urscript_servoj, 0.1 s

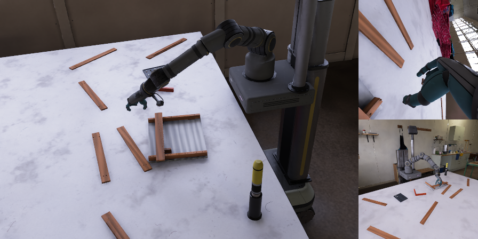R joints -43 56 -36 76 -16 29 34, 630 102 851, 0 -42 -91, 100 -4 2, 33, tips 12 8 105, 13 71 105, 6 37 62. Torso joints 512. Base. Camera 619 1506 1802, -9 -80 -59, -98 16 -6
servoj([-0.7549, 0.9738, -0.6299, 1.3178, -0.2731, 0.5118, 0.5918])
rq_move(149)
set_thumb([0.012, 0.008, 0.105])
set_index([0.013, 0.071, 0.105])
set_middle([0.006, 0.037, 0.062])
set_torso([0.512])
set_base([0.000, 0.000, 0.0000])

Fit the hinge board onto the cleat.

set_thumb([0.013, 0.008, 0.105])
set_index([0.013, 0.071, 0.106])
set_base([0.013, -0.061, 0.0014])
